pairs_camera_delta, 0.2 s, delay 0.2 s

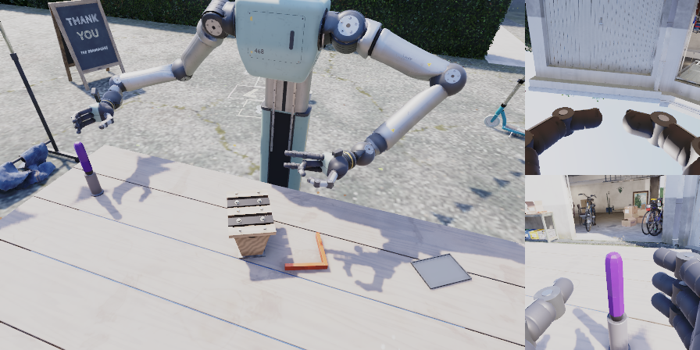R -639 -183 1140, 2 61 -80, -100 -2 -4, 71, tips 0 -45 145, 23 44 147, 0 43 147, -23 43 147. L 122 8 885, -85 32 -42, 53 53 -66, 16, tips 0 17 129, 23 -102 130, 0 -16 131, -23 -102 129. Base. Camera 807, 3 -79 -61

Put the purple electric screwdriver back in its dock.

done
